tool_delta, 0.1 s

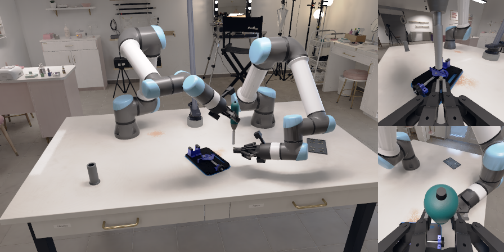R 179 521 1151, 63 67 39, 53 0 -85, 35. L 213 690 1149, -90 18 39, 40 0 92, 3. Camera 785, -1 44 90, 100 3 0

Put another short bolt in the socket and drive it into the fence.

R500499503500500500490 L499500501500500500497
